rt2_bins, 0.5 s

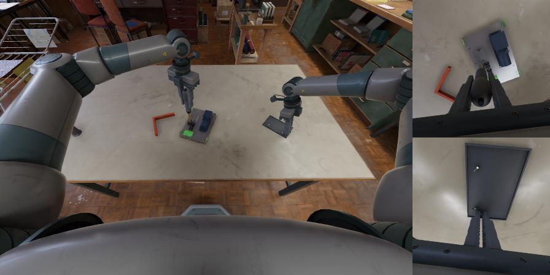R 569 -460 19, -27 -27 -93, 70 -71 0, 6. L 640 87 168, 0 0 -100, -54 -84 0, 34. Base. Head -1 56. Camera 126 -2 641, 55 0 -84, -1 -100 0

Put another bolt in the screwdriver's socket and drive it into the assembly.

0 128 128 128 128 128 128 240 128 128 128 128 128 128 206 128 128 128 128 128
